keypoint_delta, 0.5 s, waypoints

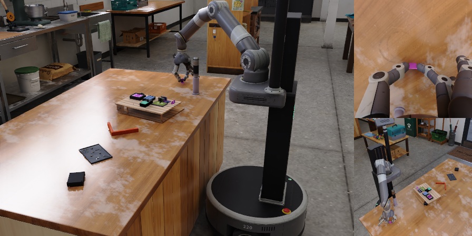R 24 718 2374, 0 100 1, 86 0 52, 17, tips 0 -21 176, 30 111 168, 0 19 178, -30 111 167. Base. Camera 751, -1 39 92, 100 2 0

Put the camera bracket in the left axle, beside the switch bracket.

R496459474514500503485500494t500503499i500501499m500495498r500500500 B500500500
